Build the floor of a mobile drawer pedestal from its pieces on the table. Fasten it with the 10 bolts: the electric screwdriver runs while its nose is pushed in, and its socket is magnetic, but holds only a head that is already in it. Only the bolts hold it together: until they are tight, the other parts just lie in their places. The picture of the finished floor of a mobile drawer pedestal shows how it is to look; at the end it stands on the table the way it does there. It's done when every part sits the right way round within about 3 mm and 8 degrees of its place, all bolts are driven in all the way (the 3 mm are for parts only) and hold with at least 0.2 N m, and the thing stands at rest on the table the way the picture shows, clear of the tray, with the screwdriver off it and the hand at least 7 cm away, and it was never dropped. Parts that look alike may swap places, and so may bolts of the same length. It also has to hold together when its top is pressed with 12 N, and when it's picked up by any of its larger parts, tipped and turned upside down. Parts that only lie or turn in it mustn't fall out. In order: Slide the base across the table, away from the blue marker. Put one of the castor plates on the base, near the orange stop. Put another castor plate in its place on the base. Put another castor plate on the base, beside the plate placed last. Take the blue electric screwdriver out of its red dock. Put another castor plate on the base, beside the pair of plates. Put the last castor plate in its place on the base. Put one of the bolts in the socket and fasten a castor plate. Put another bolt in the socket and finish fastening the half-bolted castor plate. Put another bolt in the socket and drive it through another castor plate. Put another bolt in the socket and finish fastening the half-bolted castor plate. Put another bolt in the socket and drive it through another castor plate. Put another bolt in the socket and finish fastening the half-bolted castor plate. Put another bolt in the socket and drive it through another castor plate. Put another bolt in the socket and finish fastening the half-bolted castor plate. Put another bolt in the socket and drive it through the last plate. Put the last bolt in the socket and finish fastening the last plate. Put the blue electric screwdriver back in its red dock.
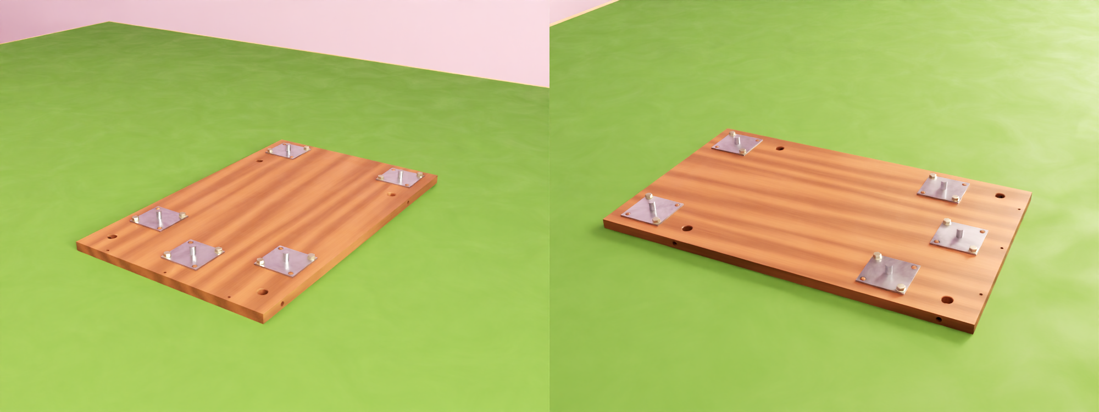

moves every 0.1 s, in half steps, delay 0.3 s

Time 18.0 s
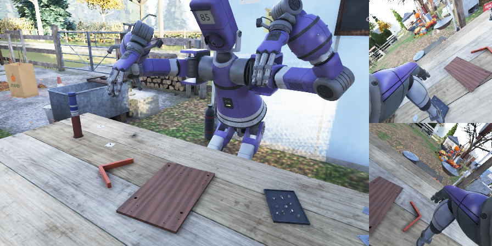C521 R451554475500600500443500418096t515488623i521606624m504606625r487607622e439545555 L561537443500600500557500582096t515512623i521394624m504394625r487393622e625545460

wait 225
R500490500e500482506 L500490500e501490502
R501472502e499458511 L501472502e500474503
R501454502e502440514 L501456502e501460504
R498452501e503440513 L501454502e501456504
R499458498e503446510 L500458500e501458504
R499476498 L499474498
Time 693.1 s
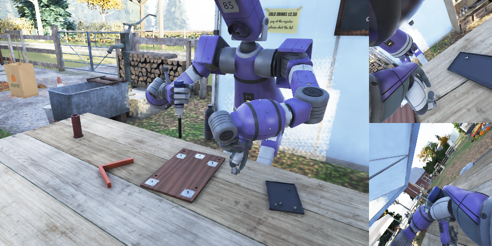C521 R512553462594496467467498406000t535564603i520538568m505537567r491534562e474588569 L547616436501600500441501419004t518467606i518439608m506457574r490460566e596557438

L500530503501502499500
L500520500
L500512500
Ri501507490 L500506500
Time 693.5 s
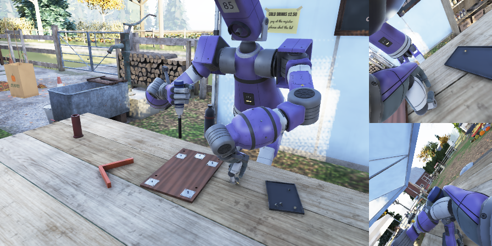C521 R512553462594496467467498406000t535564603i521538568m505537567r491534562e474588569 L547624437503600505439506421004t518467606i518439608m506457574r490460566e593559439

hold
hold
Ri500507489
hold
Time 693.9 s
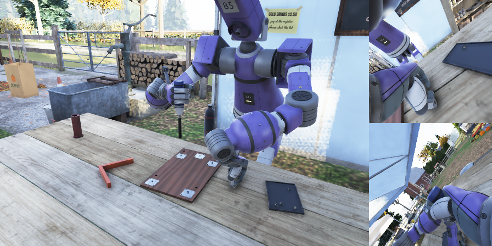C521 R512553462594496467467498406000t535564603i521538568m505537567r491534562e474588569 L547627437503600505439506421004t518467606i518439608m506457574r490460566e592560440

hold
Rm501507491
hold
L500502500
Rm500507491
L500504500
hold
Rr499511493 L500504500
Lt499501501
hold
Ri501507489 L501504501t499501502
Lt500500501
Lt500498500i500502499m500500499r500500499
Lt500496499i500504499m500500497r500500497
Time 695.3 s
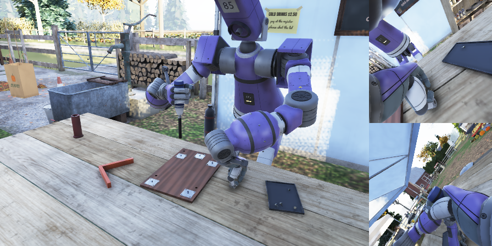C521 R512553462594496467467498406000t535564603i520538568m506537567r491534562e474588569 L547628437503600504439505421004t518467606i518439607m506457574r490460566e592560440

Rm499507491
Lm500500497r500500497
Lt500498500i500502499m500500497r500500497
L500504500m500500497
Rm500507491r499510492 Lm500500497r500500497
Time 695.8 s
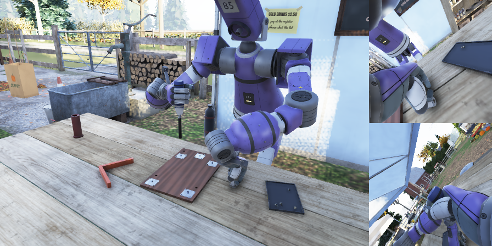C521 R512553462594496467467498406000t535564603i520538568m506537567r491534562e474588569 L547628437503600504439505421000t518464605i518442607m506457572r490460564e592561440

Li500501501m500500497r500499497
Lt500502502i500499502m500499498r500499498
Lt500500501i500500501m500499500r500499500
L500504500t500498500i500501500m500499500
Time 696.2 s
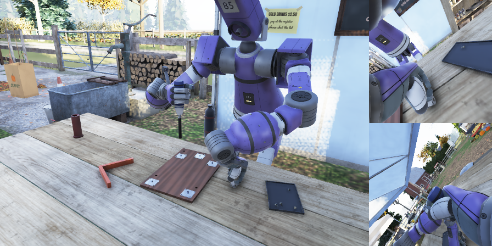C521 R512553462594496467467498406000t535564603i520538568m505537567r491534562e474588569 L547628437503600504439505421000t518462604i519443606m506457568r490460560e591561440

Li500502500m500500499r500499499
Lm500500498
Lr500499498
Ri502507490 Lt500499500i500502500
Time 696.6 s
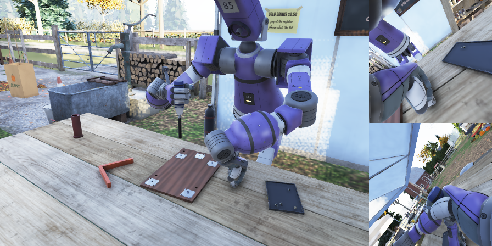C521 R512553462594496467467498406000t535564603i520538568m505537567r491534562e474588569 L547628437503600504439506421000t518461604i519444606m506456567r490459559e591561440

hold
hold
Lt500499500
Rr499510492
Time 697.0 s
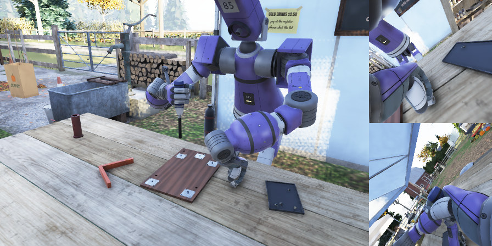C521 R512553462594496467467498406000t535564603i520538568m505537567r491534562e474588569 L547628437503600504439506421000t518460604i519445606m506456565r490458557e591561440

Ri501507489
hold
Rm501507491
Lt500499500e509572525
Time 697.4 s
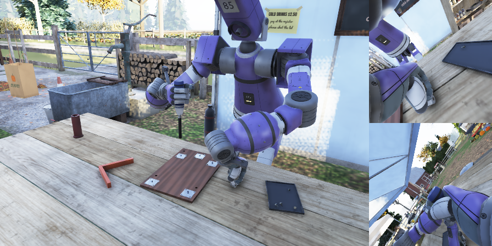C521 R512553462594496467467498406000t535564603i521538568m505537567r491534562e474588569 L547628437503600504439506421000t518460604i519445606m506456565r490458557e591561440

hold
Ri500507489m500507491 Lt500498500i500502500
hold
Lm500499499
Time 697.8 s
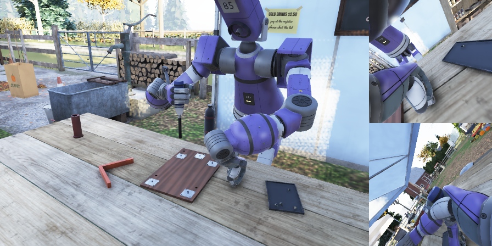C521 R512553462594496467467498406000t535564603i520538568m506537567r491534562e474588569 L546628437503600505438506421000t518460604i519446606m506456565r490458557e592564441

hold
hold
hold
hold
hold
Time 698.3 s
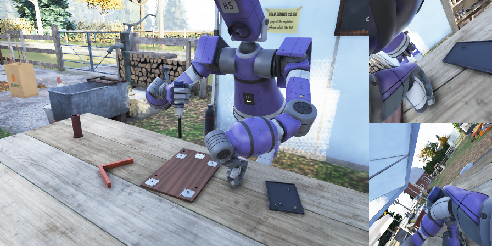C521 R512553462594496467467498406000t535564603i520538568m506537567r490534562e474589569 L546628437503600504439506421000t518459605i519446606m506455564r490458557e592570443

R501500499 Lr500500499
R503500497500498500500m499507491 L503502500
R506498494499496499500 L503498500e503492497
R511498491499494496500 L501492499t500497499
R520500486499492493500i501507489 L501480499t501497499i501502499
R527500479497488489500m500507491 L501468499500498503500
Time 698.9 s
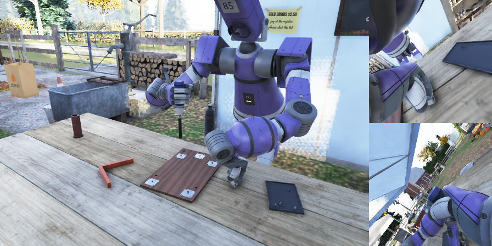C521 R512553462594495467467498406000t535564603i520538568m506537567r490534562e475589568 L546628437503600504439506421000t518459605i519446606m506455564r490458557e592570443

R531498472494486486500 L504458499499496507500i501503499e525480483
R535500470493486484500 L508448497500490514500
R538500470493484484500 L514442494503486525500
R540500469494484483500 L518442493507480541500t500497498
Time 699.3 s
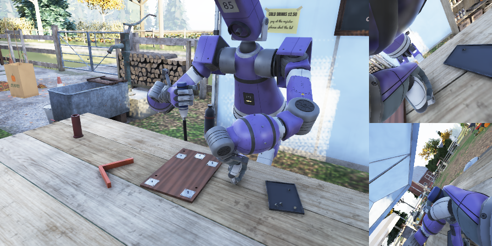C521 R516553459596489473473498404000t535564603i520538568m505537567r490534562e478592563 L547624437503600504439505421000t518459605i519446607m506455564r490458556e594567442

R538500467494484483500 L521454493513478552500
R538500467494484483500 L523468494520478562500
R538498470494484483500 L518484496523480565500e615514518
R538500470493486484500 L517496494524482566500
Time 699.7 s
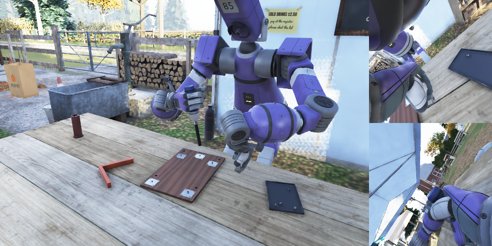C521 R523552453596476485484496401000t535564603i520538568m505537567r490534562e486598552 L548613436484599505447496415000t518459606i520446607m506455564r490458556e607564438

R537502472494488486500 L513502496524484566500
R534502474496490490500i502507490m501507491 L508506497523486562500
R532504479497492494500 L501506499518488552500
R530506482 L492504500513492538500
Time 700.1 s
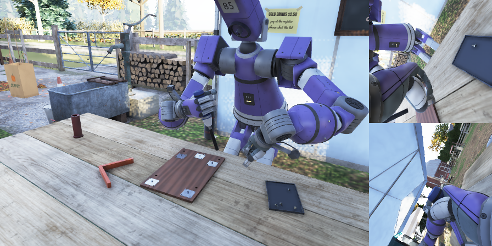C521 R531552447593463498495493400000t535564603i520538568m505537567r490534562e496601541 L551608435442580513464489407000t518459606i520446607m506455564r490458556e630567441

R527508484 L484502501509496525500
R524506487500500500500m500507491 L482500504504498513500
R523506489 L483500503
R518504490i501507489 L489500503
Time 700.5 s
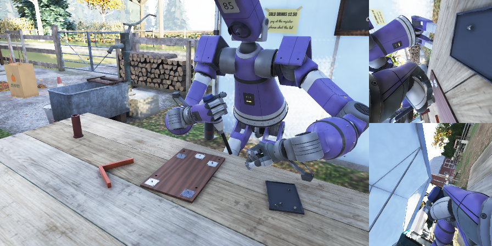C521 R537553443591458504500491400000t535564603i521538568m506537567r490534562e502602535 L550607435417554515476490404000t518459606i520446607m506455564r490458556e640573447

R513502493
R507502496 L499500501
R503500497i500507489
Rm499507491r500510492
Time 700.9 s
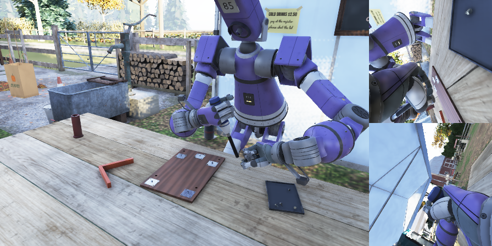C521 R542554440590457504500491400000t535564603i521538568m506537567r491534562e506602533 L546607436413547516478491403000t518459606i520446607m506455564r490458556e638575448

hold
hold
hold
hold
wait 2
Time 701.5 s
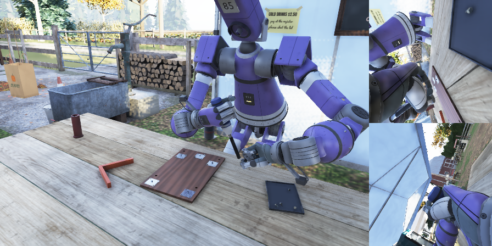C521 R543555439590457504500491400000t535564603i520538568m505537567r491534562e506602532 L546607436413547515478491403000t518459606i520446607m506455564r490458556e638575448

hold
Rm500507491r499510492
Lt501496498
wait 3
Ri501507490
L500498500
L499494499
Rm501507491 L497490497
L496488499
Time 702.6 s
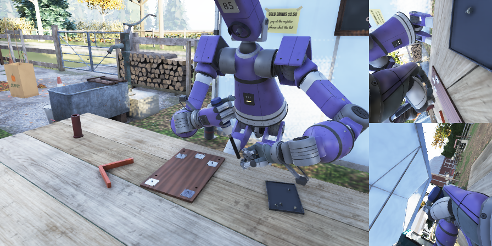C521 R543555439590457504500491400000t535564603i520538568m505537567r491534562e506602532 L546607436413547515478491403000t518459606i520446607m506455564r490458556e638575448

L496488499
L499488499
L500492500
L500496503e503492497
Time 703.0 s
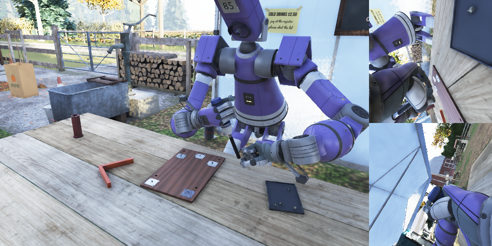C521 R543555439590457504500491400000t535564603i520538568m506537567r491534562e506602532 L546606435413547515478491403000t518459606i520446607m506455564r490458556e638574447

Rm500507491
L499498501
L499496501
L500496503
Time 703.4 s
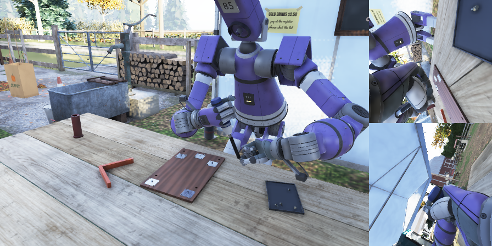C521 R543555439590457504500491400000t535564603i520538568m506537567r491534562e506602532 L546604435413547515478491403000t518459606i520446607m506455564r490458556e638573447

Rm499507491 L500496503
L499496504
hold
L500496503
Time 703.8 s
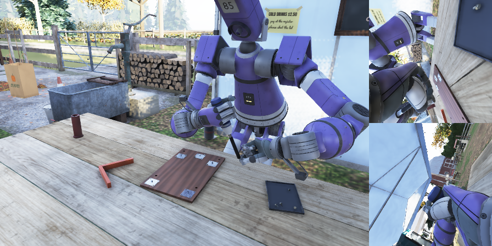C521 R543555439590457504500491400000t535564603i520538568m506537567r491534562e506602532 L545603436413547515478491403000t518459606i520446607m506455564r490458556e638573447

L500500500
hold
hold
Rr499511493
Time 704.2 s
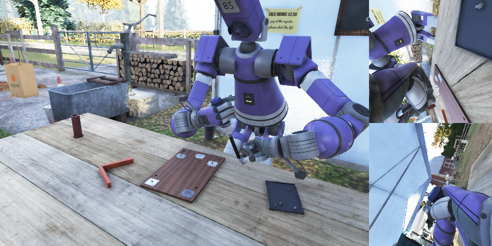C521 R543554439590458504500491400000t535564603i520538568m505537567r491534562e506602532 L545603436413547515478491403000t519459606i520446607m506455564r490458556e638573447

hold
hold
Rm500507491
Li500504498
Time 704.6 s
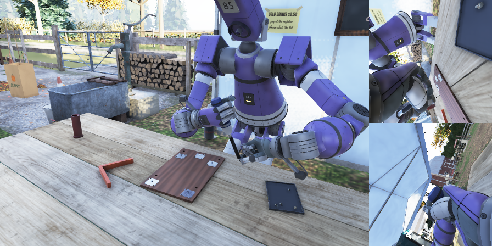C521 R543555439590458504500491400000t535564603i520538568m505537567r491534562e506602532 L545603436413547515478491403000t519459606i520446607m506455564r490458556e638573447

L497500497t500494497i500505497
L494498497m500500499r500499500
R500498500i502506489 L493496499
Rm501507491 L494494500r500499499
Rr498510492 L494494500
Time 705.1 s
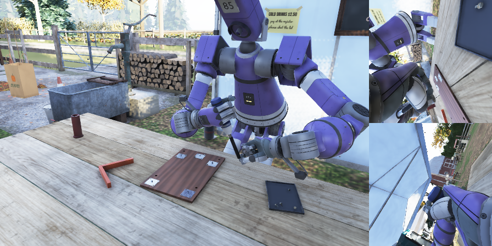C521 R543555439590458504500491400000t535564603i520538568m505537567r491534562e506602532 L545603436413547515478491403000t519459606i519446607m506455564r490458556e638573447

L493492499
Ri501507489 L493492499
L492490500
Rr499510492 L492488500
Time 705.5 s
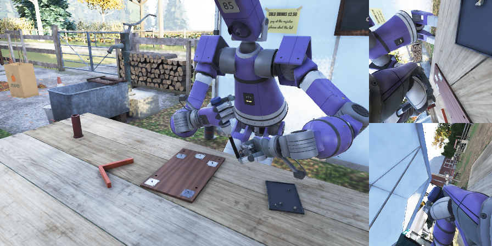C521 R543554439591458504500490400000t535564603i521538568m506537567r491534562e506602532 L544602436413547516478491403000t519459606i519446607m506455563r490456556e637573446

Rm500507491 L492488500
Ri500507489
L494490500
Rm499507491
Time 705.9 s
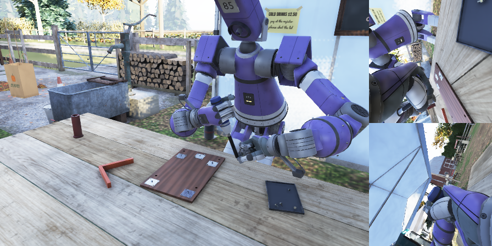C521 R543554439591459504500490401000t535564603i520538568m506537567r490534562e505601532 L543601436413547516478491403000t520459606i519446607m506455563r490456555e636573446

hold
hold
hold
Rr500511493
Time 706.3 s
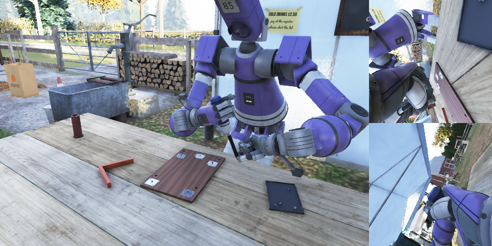C521 R543554439591459504500490401000t535564603i520538568m506537567r490533562e505601532 L543601436413547516478491403000t519458606i519447607m506455563r490456555e636573446

Lt499495497i501505498
hold
hold
hold
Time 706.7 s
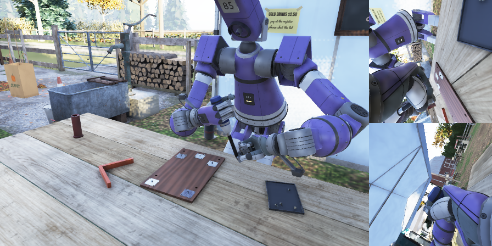C521 R543554439591459504500490401000t535564603i520538568m505537567r490533562e505601532 L543601436413547516478491403000t519458606i519447607m506455563r490456555e636573446

hold
Rm500507491r499510492
hold
L500496500t499496497i501504498
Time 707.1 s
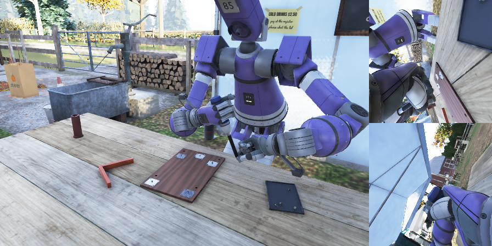C521 R543554439591460504500490401000t535564603i520538568m505537567r491534562e505601532 L543601436413547516478491403000t519458606i519447607m506455563r490456555e636573446

L504500499t499497498
L508504500i500503499r500501501
L511508500t498498498m500500501
Ri501507490 L511510500i499502499m500501502r500501502
